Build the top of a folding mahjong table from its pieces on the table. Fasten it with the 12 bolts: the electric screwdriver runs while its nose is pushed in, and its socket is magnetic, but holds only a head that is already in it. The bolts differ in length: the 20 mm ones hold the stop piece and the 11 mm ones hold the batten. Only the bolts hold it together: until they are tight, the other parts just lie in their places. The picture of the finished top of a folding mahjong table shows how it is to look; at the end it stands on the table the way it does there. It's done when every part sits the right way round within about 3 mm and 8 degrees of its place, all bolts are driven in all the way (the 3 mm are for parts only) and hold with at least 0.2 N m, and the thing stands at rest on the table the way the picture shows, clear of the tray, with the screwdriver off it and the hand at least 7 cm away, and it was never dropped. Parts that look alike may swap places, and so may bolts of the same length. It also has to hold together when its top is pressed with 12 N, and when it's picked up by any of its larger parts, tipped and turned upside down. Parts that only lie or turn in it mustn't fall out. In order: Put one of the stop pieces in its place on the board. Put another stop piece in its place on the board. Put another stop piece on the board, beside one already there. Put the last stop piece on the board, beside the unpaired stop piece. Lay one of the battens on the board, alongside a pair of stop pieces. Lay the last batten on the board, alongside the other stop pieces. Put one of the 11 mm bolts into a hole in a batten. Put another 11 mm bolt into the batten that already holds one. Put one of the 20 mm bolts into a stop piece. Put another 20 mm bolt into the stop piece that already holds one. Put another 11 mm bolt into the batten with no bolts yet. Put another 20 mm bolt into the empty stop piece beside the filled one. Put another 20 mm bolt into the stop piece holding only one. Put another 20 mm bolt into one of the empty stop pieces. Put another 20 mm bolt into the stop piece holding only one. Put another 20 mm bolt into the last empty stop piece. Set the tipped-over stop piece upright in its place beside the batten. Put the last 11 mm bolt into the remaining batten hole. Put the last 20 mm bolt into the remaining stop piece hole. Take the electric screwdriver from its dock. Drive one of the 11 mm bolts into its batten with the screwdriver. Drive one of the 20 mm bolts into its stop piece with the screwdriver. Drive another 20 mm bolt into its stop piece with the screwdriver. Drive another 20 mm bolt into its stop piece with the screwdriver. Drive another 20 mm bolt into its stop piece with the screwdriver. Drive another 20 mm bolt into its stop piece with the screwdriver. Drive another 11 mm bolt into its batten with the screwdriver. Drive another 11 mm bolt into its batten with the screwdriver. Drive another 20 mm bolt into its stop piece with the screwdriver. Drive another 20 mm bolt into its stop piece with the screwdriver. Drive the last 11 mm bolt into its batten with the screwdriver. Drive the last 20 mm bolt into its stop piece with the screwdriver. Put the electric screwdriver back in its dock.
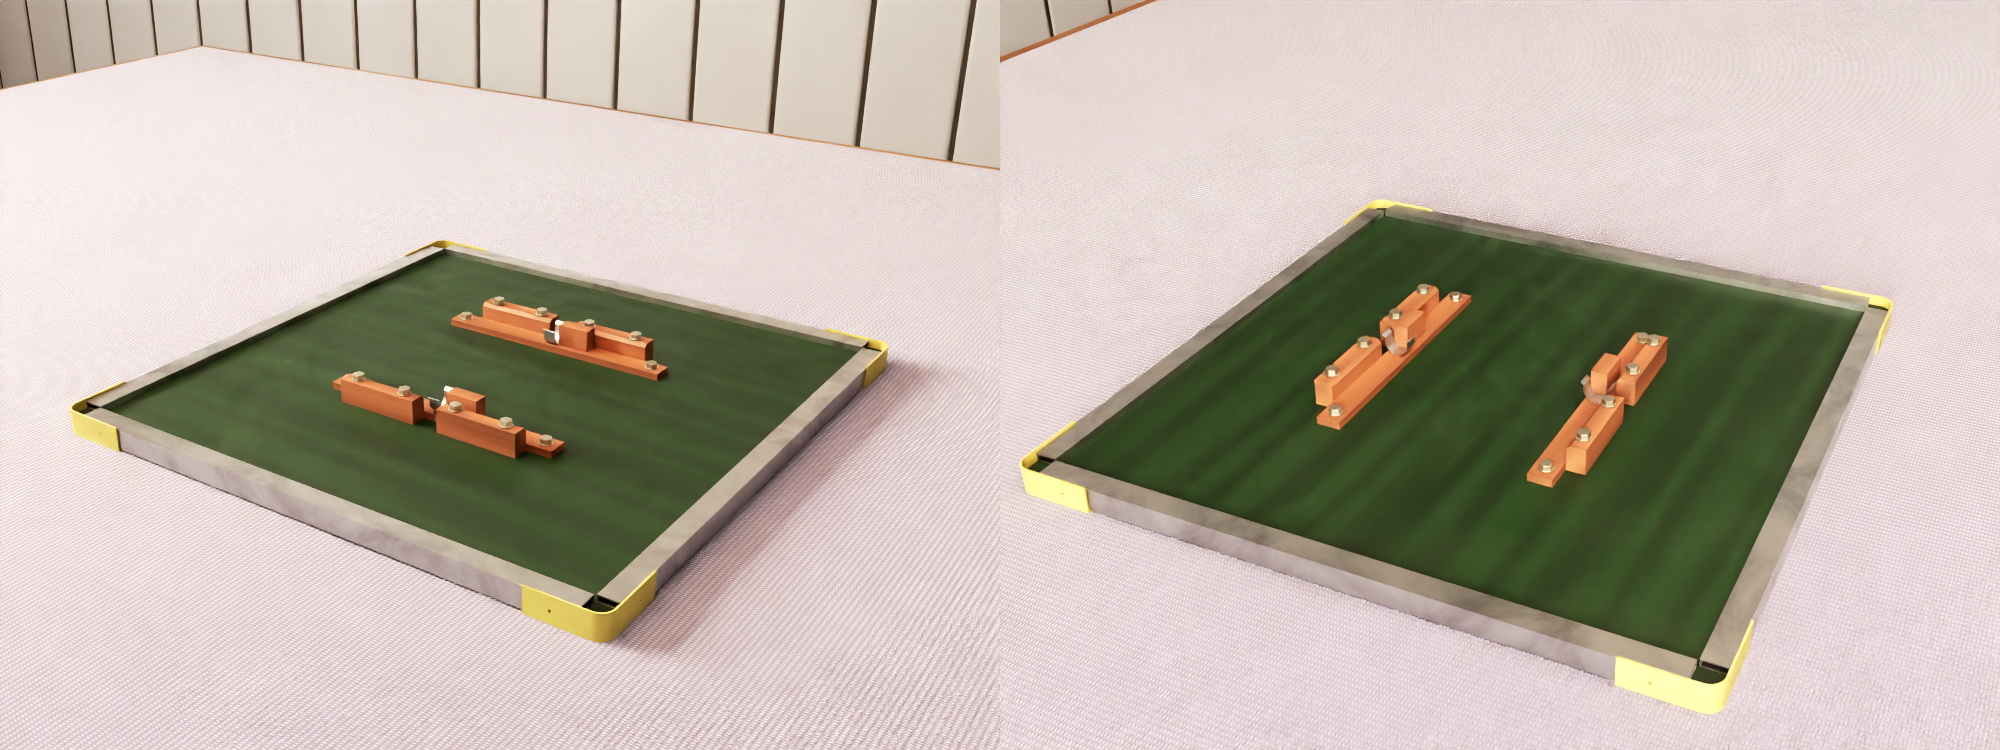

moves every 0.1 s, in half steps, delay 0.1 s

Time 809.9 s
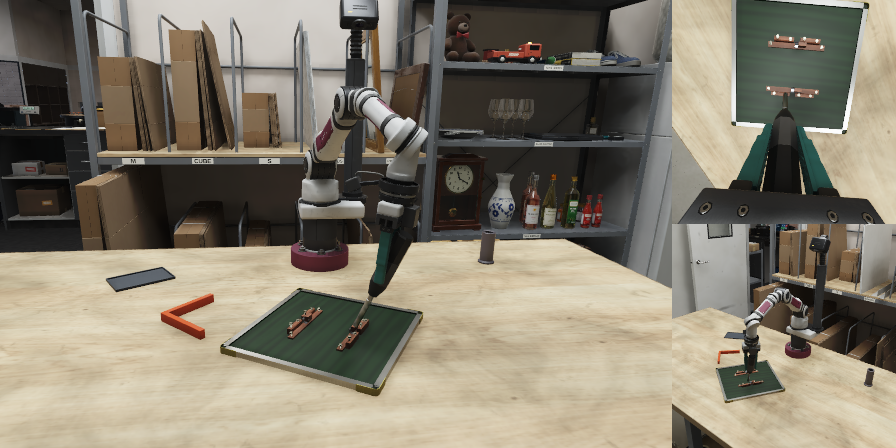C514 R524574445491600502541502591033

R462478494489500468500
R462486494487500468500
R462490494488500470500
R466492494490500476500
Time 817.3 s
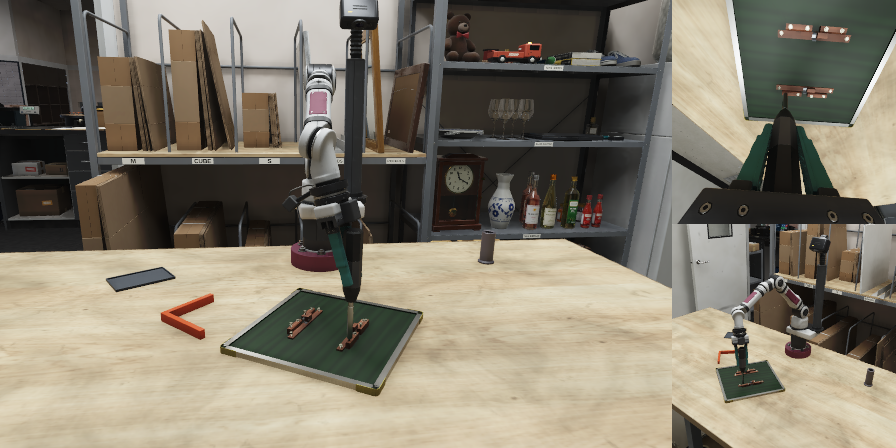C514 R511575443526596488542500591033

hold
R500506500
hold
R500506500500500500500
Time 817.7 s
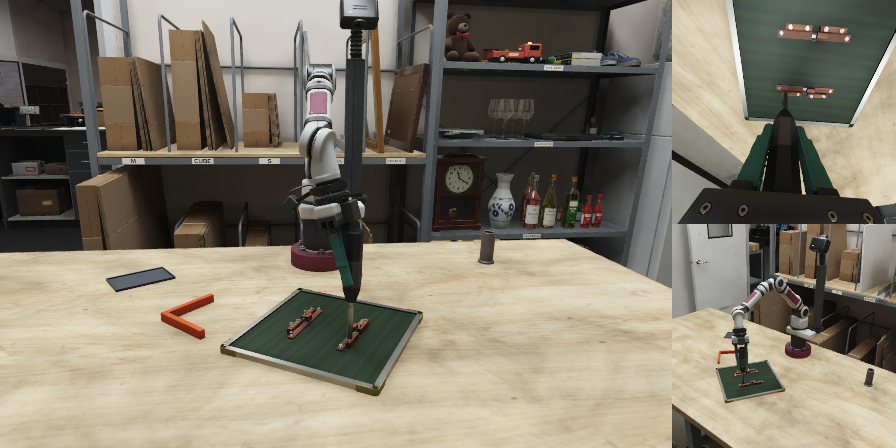C514 R511575443526596488542500591033

hold
hold
hold
hold
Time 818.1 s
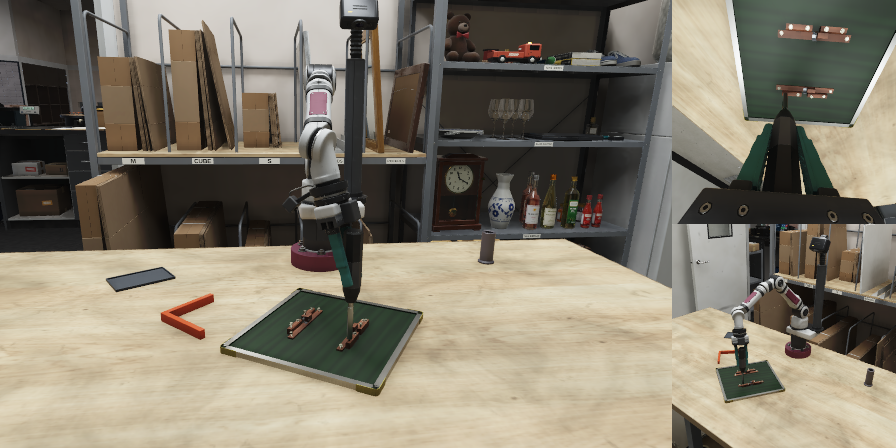C514 R511575443526596488541500591033

hold
R500506500
hold
hold
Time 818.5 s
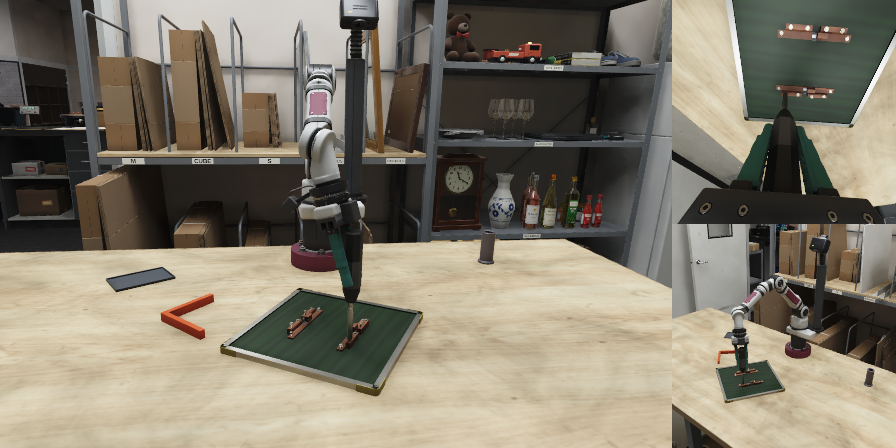C514 R511576443526596488541500591033

hold
hold
hold
hold
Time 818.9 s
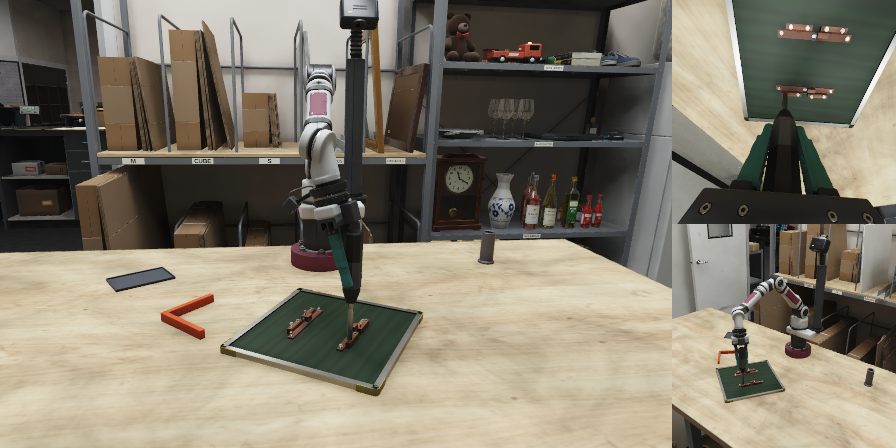C514 R511576443526596488541500591033

R500506500
hold
hold
hold
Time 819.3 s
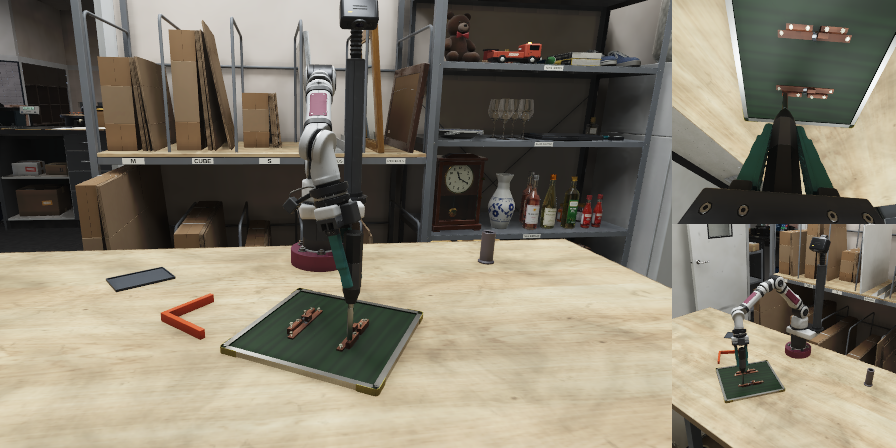C514 R511576443526596488541500591033

hold
R501506502
hold
hold
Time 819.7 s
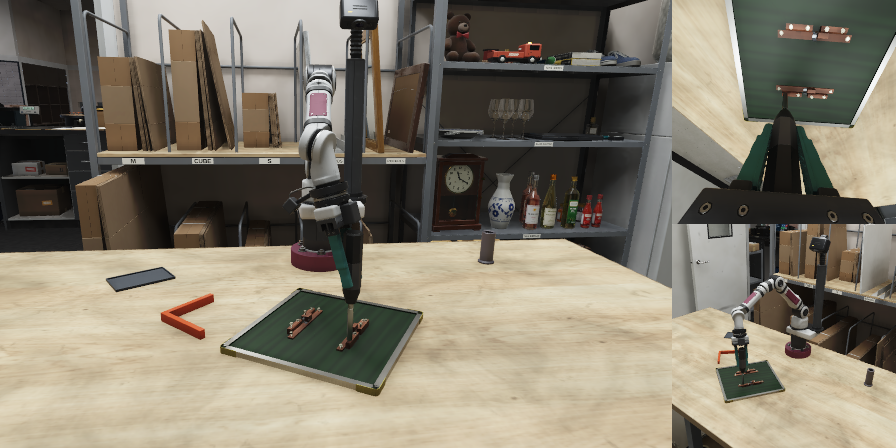C514 R511576443526596488542500591033

hold
R500506500
hold
hold
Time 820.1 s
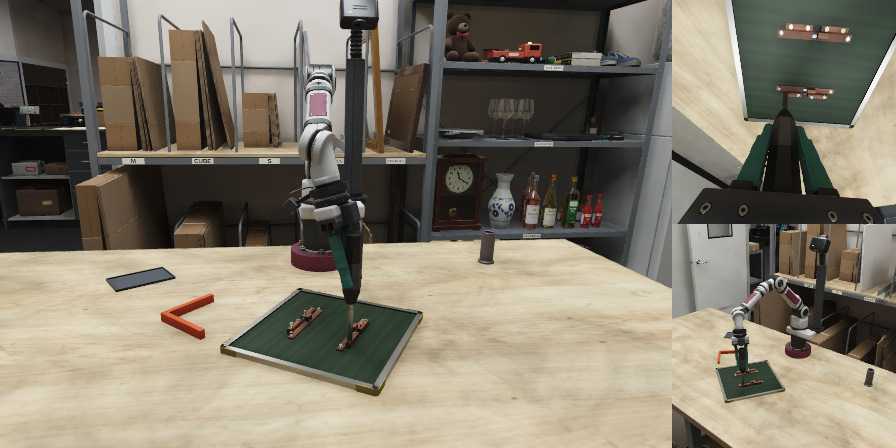C514 R511576443527596488541500591033

hold
hold
hold
R500506500
